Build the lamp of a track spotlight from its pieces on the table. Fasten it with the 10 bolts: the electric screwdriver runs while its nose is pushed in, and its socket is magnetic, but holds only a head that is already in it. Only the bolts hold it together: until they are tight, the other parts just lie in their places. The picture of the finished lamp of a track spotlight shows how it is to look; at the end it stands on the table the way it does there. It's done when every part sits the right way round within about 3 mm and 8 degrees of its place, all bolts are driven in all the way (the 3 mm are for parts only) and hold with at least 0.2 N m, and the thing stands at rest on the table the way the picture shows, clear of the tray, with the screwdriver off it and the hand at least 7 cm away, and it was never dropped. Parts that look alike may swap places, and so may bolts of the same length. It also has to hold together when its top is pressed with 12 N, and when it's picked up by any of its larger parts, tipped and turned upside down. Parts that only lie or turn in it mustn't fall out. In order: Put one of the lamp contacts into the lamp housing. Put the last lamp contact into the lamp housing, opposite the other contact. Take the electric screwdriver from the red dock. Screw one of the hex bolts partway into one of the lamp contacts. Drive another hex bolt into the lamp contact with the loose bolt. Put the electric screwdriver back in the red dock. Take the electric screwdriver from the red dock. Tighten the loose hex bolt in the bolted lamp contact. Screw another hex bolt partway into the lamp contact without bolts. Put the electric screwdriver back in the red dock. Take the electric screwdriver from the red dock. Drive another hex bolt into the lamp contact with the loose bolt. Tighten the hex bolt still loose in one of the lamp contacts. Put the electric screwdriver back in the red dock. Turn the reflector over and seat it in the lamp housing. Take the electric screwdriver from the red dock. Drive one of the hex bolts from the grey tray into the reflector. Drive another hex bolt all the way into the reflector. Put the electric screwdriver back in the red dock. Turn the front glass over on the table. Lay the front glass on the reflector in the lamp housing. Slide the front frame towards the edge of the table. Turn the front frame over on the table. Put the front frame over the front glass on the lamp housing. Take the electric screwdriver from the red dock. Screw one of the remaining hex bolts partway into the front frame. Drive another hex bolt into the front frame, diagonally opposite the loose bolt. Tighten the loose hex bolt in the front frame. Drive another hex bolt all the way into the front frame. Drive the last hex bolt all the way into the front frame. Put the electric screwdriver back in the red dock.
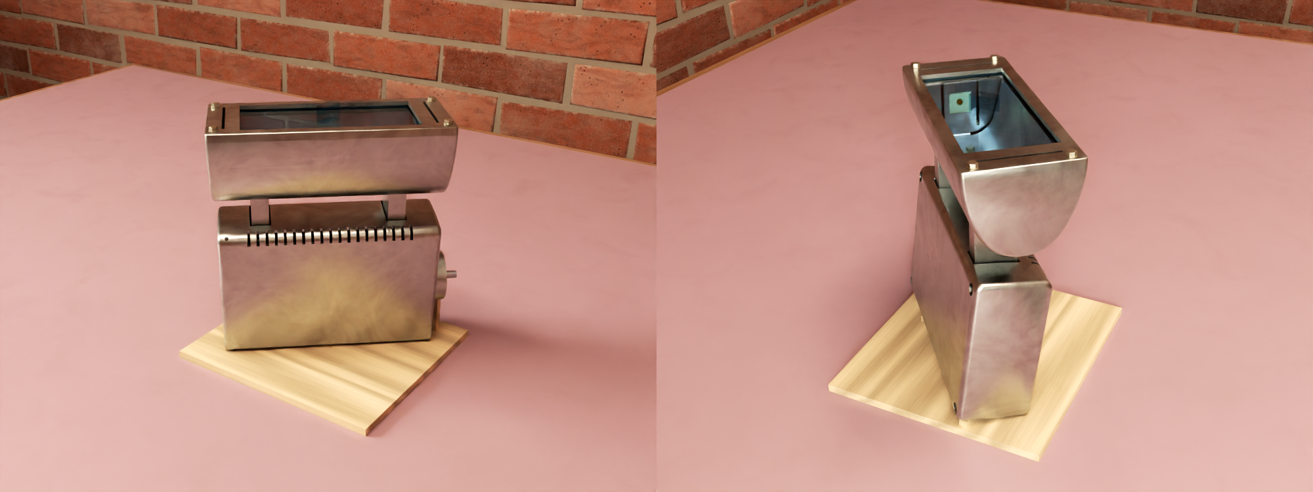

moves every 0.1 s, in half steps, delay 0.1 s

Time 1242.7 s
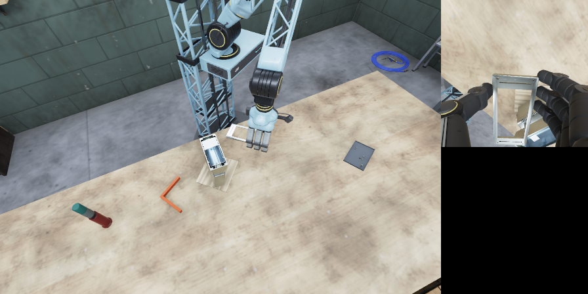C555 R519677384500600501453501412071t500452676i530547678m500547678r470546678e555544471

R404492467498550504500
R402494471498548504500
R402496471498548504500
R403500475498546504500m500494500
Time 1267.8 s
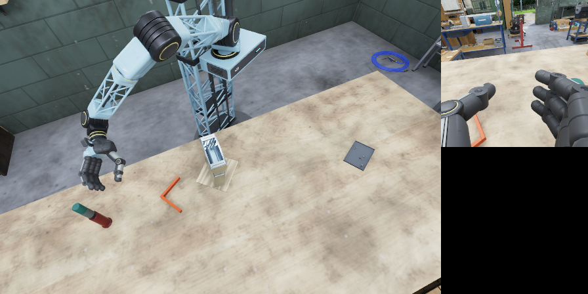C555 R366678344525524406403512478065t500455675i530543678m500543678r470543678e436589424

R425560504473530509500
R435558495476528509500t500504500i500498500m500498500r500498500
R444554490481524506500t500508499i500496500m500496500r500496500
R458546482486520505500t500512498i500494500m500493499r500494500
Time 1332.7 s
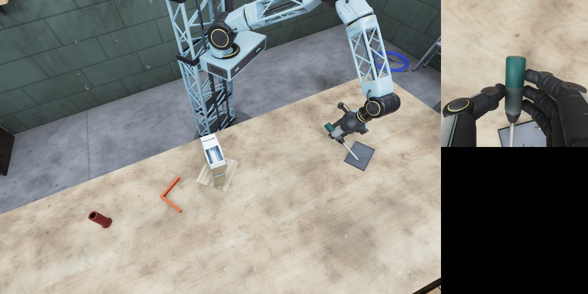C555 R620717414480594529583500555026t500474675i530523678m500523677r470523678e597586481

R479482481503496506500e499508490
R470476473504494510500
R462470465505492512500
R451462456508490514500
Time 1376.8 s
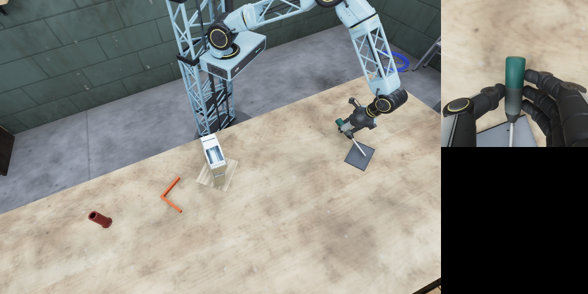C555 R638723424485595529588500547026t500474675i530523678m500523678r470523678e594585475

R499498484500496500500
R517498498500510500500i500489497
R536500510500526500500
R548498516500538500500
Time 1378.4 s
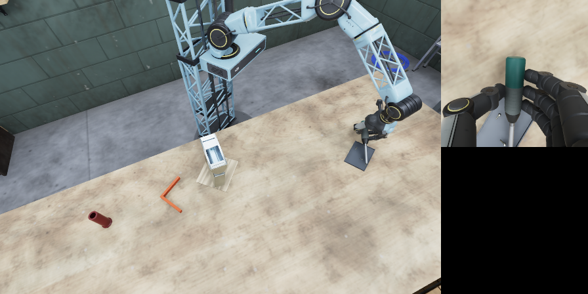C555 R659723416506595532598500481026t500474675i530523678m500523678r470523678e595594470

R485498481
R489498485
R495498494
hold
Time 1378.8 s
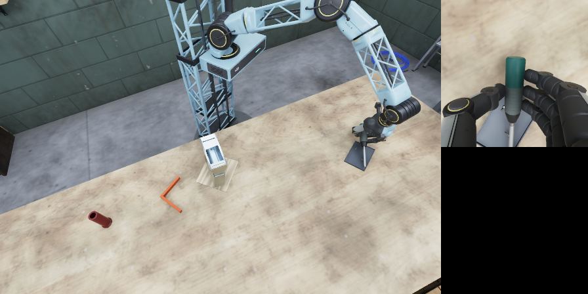C555 R656723413506595532598500481026t500474675i530523678m500523678r470523678e594594468

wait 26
Rm500487495
hold
hold
hold
hold
hold
hold
hold
hold
hold
hold
hold
hold
hold
hold
hold
hold
hold
hold
hold
hold
hold
hold
hold
hold
Rm500488496
hold
hold
R501498499
R512496495503510500500
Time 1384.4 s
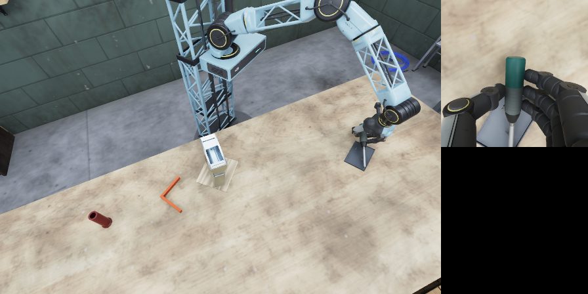C555 R656723413506595532598500481026t500474675i530523678m500523678r470523678e594594468

R524494491506522497500
R530492485506528497500e502518490
R529492484506526497500r500487496
R514496492504516499500
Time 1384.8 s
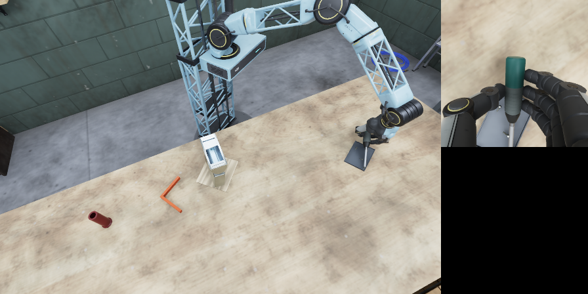C555 R661722411512593534594500466026t500474675i530523678m500523678r470522678e594598466

R496496498501502499500
R474498508500484500500
R459498511500470500500
R450498511501464499500
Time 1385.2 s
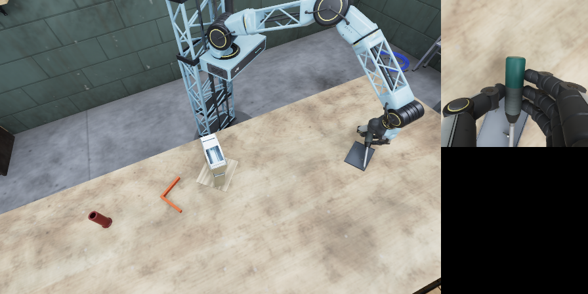C555 R659722411511593535595500470026t500474675i530523678m500523678r470523678e594596466

R446498509501462499500
R447498505501462501500
R453498500501466501500
R470500498501478501500
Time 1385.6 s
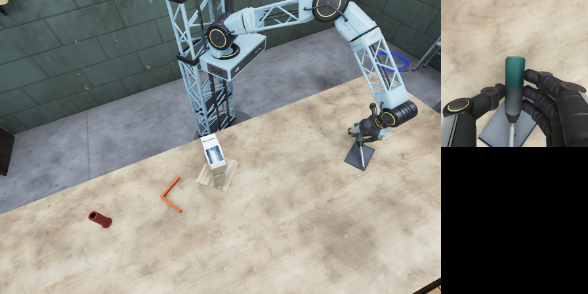C555 R648722413501593537600499498026t500474675i530523678m500523678r470523678e591592465

R487500498500490503500
hold
R499498499500500500500
R499498499
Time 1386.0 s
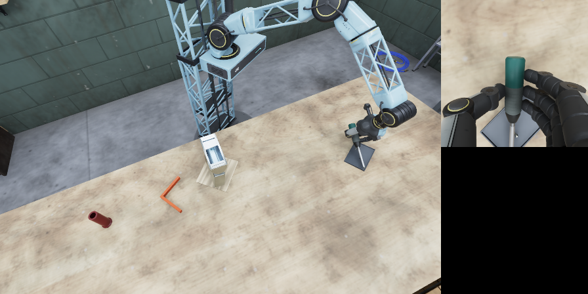C555 R645722413498593537600500505026t500474675i530523678m500523678r470523678e591592465

hold
hold
hold
hold
hold
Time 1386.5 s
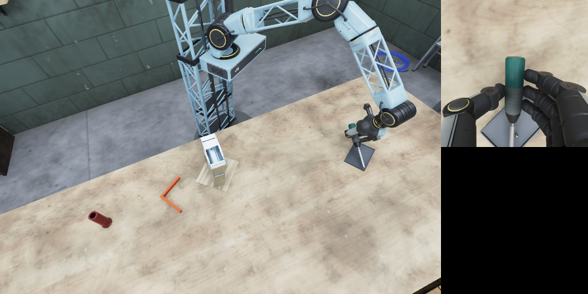C555 R645722413498593537600500505026t500474675i530523678m500523678r470523678e591592465

hold
hold
hold
hold
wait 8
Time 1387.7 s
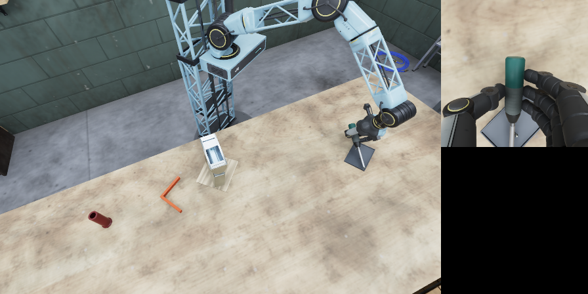C555 R645722413498593537600500505026t500474675i530523678m500523678r470523678e591592465

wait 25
Ri500488496
hold
hold
hold
hold
hold
hold
hold
hold
hold
R503498500501502501500
R510496502501508501500
R520492506501516501500e508502509
R532486514501524501500
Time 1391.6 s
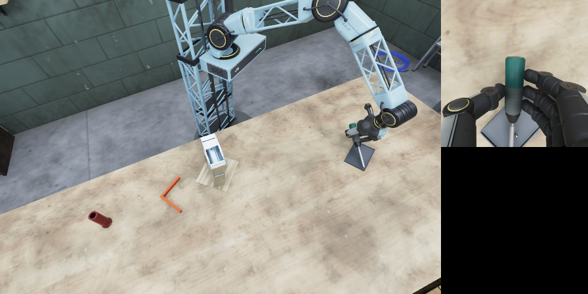C555 R647722413499593537600500501026t500474675i530523678m500523678r470523678e592592466

R543482523500530500500
R549480526500534500500
R544482524500532500500
R536488518500526500500
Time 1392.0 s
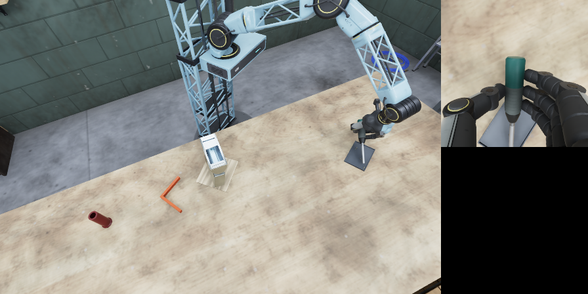C555 R656718418507593537598501479026t500474675i530523678m500523678r470523678e594590470

R524492511501516499500
R510494505500508497500
hold
R500496500
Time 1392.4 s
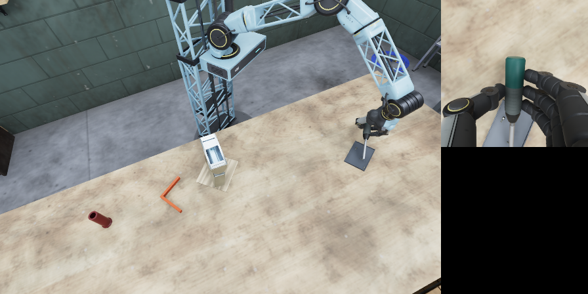C555 R660717420511593536595501468026t500474675i530523678m500523678r470523678e594589471

hold
hold
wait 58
R499500496499498501500
R500502492
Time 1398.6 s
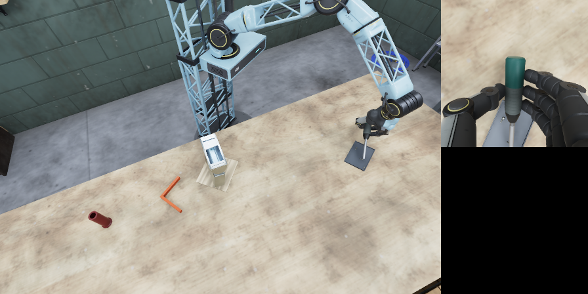C555 R661717420511593536595500469026t500474675i530523678m500523678r470523678e594589471

R500504486496498501500
R498504480496496501500
R498506477496494501500
R498508477496496501500
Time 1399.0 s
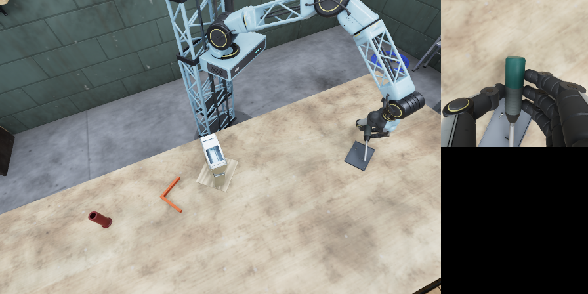C555 R661718416510594534596501471026t500474675i530523678m500523678r470523678e594592470

R499508479496496501500e506518497
R499504479494496500500
R498508483
R495510488497498500500
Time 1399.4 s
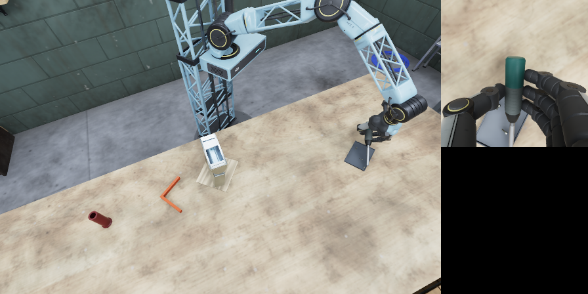C555 R660720411508595531597500474026t500474675i530523678m500523678r470523678e595595469

R492510497
R490506504500496500500
R484502507500494500500
R478504509500490500500
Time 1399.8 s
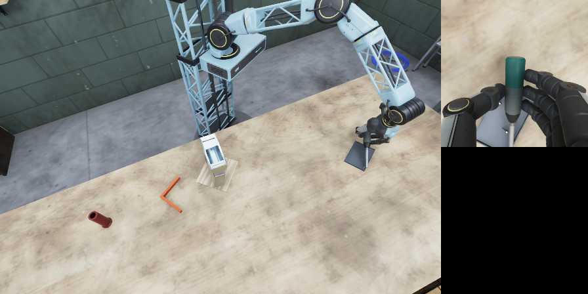C555 R658722411507595531597500477026t500474675i530523678m500523678r470523678e595595468

R476504512500490500500
R477504511500490500500r500487495
R477500508500488500500
R479498506501488501500
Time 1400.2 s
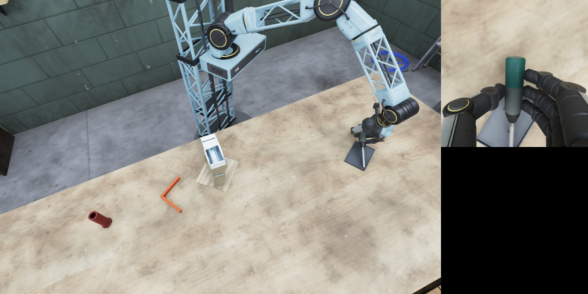C555 R653724413505595532599500484026t500474675i530523678m500523678r470522678e594592469

R484498504
R491498503
R497494503
R500490506500498500500
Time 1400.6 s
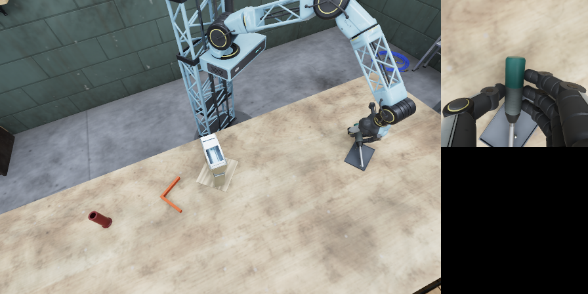C555 R651723414503595532599501488026t500474675i530523678m500523678r470523678e593591469

R498488510e504490516
R492486515499494501500
R478488520499488501500
R465492524500484500500
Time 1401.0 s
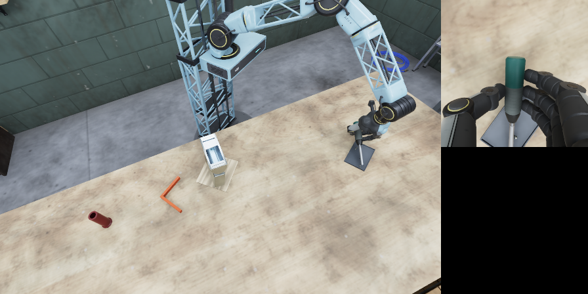C555 R649721417502595532600501492026t500474675i530523678m500523678r470523678e594588472

R465496521500484500500
R475496515500488500500
R488496508500492500500
R494498503
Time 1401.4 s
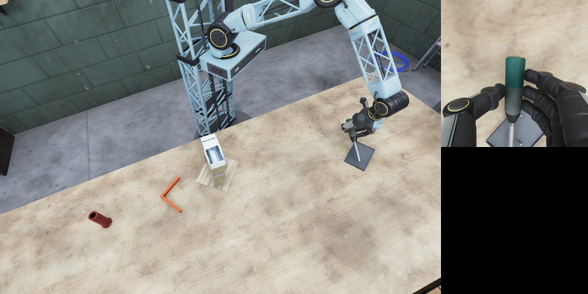C555 R643721421499595532600500502026t500474675i530523678m500523678r470523678e592584474

hold
hold
hold
hold
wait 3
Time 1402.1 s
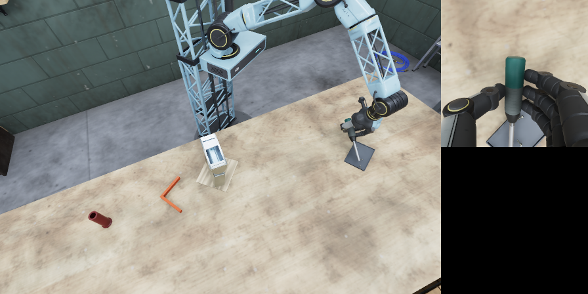C555 R643721421499595532600500503026t500474675i530523678m500523678r470523678e592584474

Rr500487496
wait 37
R501498499
R507498496500506500500
R514500492503512500500
R520504487503514500500
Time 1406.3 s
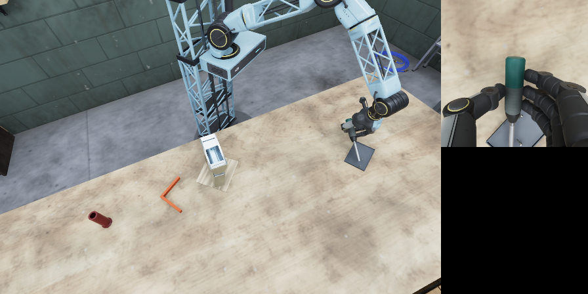C555 R644721420500594533600500498026t500474675i530523678m500523678r470523678e592585473

R522506482503514500500
R515506484501510499500
R500504486
R483502488499490499500
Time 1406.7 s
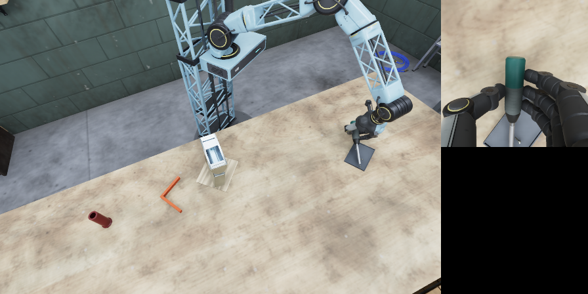C555 R647723417502594534600501491026t500474675i530523678m500523678r470523678e593589470

R471498492500476500500e497500497
R461498490500468500500
R455498490500464500500
R461496490500468500500
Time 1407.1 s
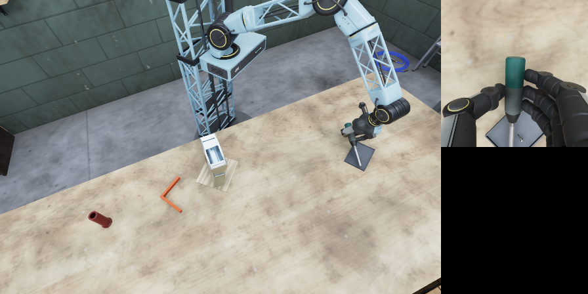C555 R639723415496594534599500513026t500474675i530523678m500523678r470523678e591588468

R472498491500478500500
R486498494500488500500
R494498497
R500498500500500503500
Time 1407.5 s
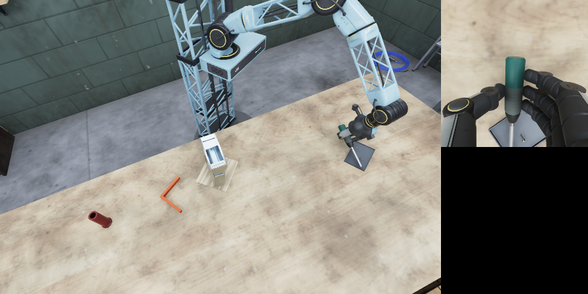C555 R635723413492594533597500524026t500474675i530523678m500523678r470523678e590587467

hold
hold
hold
R499498499
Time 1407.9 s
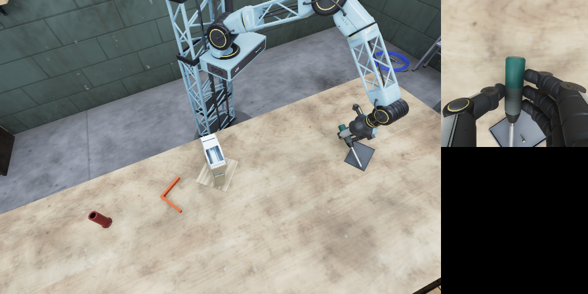C555 R636723413491594533597501524026t500474675i530523678m500523678r470523678e591588467

hold
hold
hold
hold
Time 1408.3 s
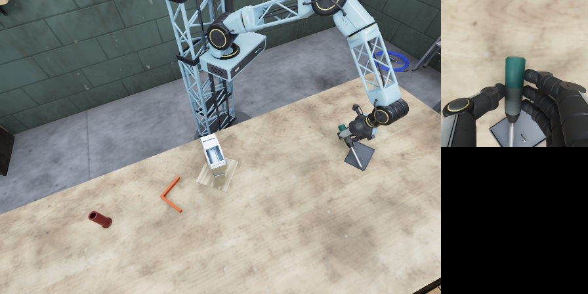C555 R636723413491594533597501524026t500474675i530523678m500523678r470523678e591588467

hold
hold
hold
hold
hold
hold
hold
hold
hold
Ri500487495
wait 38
R503496500501502499500
R507496499503504500500
R509494497504504502500
R509494497506504500500
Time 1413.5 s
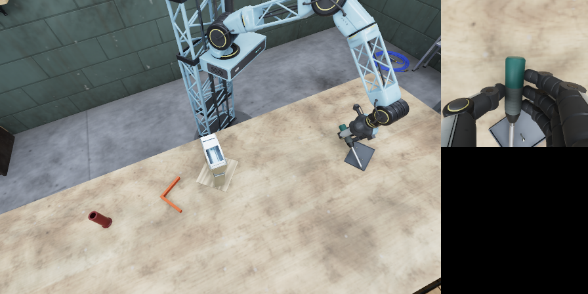C555 R636722413492594534598501522026t500474675i530523678m500523678r470523678e591589466

R502494496
R495498494501496499500
R492498494500490500500
R492498494500490500500
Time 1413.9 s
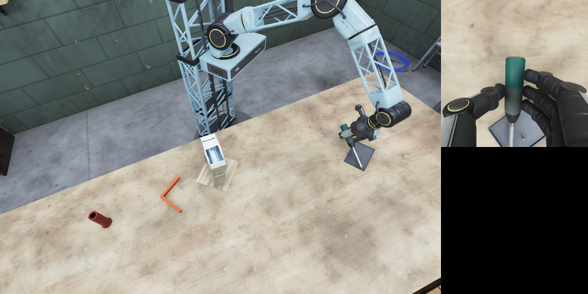C555 R637722412492593536597500523026t500474675i530523678m500523678r470523678e590589465

R492498494500492500500
R493498493501494501500
R499498493
R500498500
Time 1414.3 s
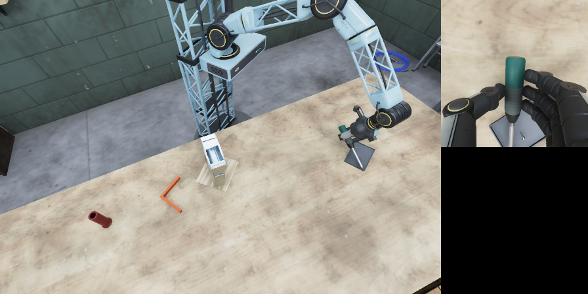C555 R635722411489593536596500528026t500474675i530523678m500523678r470522678e590590464

hold
hold
hold
hold
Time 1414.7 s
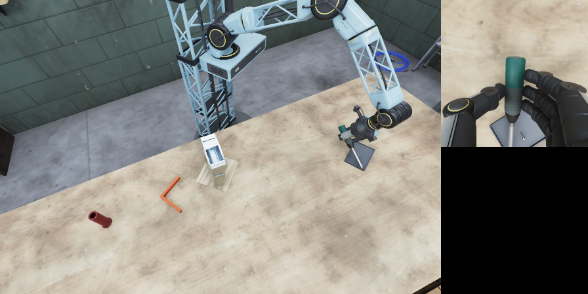C555 R635721411489593536596500528026t500474675i530523678m500523678r470522678e590590464

hold
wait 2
R494500497500496500500
R482500492500486500500
R471498486500476500500
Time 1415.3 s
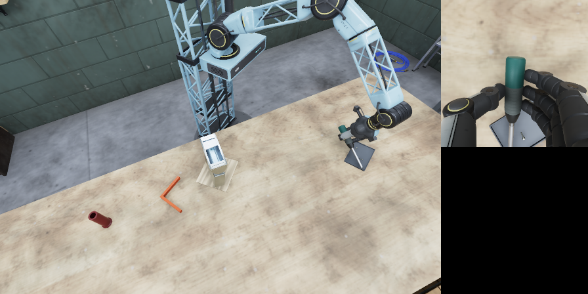C555 R634722411488593535595501531026t500474675i530523678m500523678r470522678e590590464

R464498482500470500500
R462500480500468500500
R464500479500470500500
R472500479500476500500
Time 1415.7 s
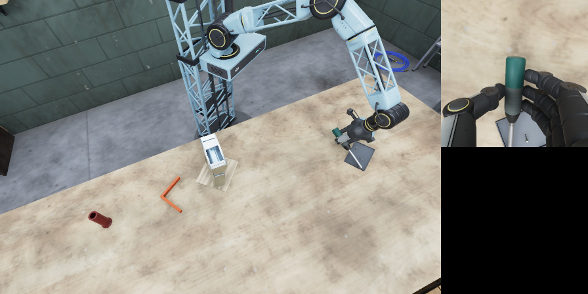C555 R626722407481593532586500550026t500474675i530523678m500523678r470522678e588588463

R485500487500486500500
R496502493
R499502496
hold
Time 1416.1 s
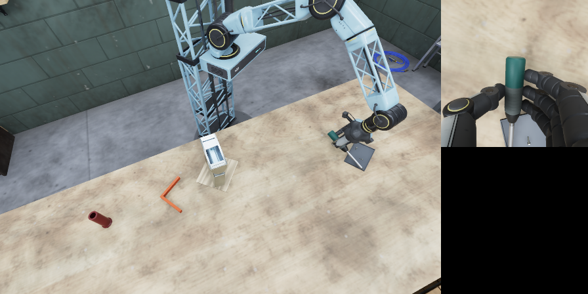C555 R623722405479593530582500558026t500474675i530523678m500523678r470522678e587588462

hold
hold
hold
hold
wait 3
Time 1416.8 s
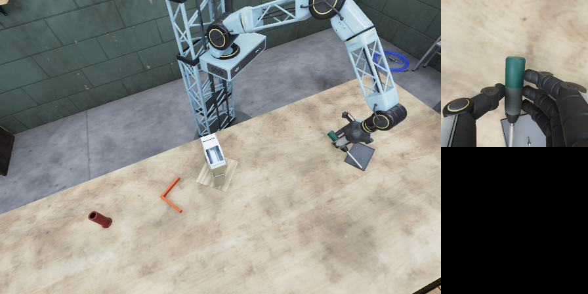C555 R623722405479593530582500558026t500474675i530523678m500523678r470522678e588588462

hold
hold
hold
hold
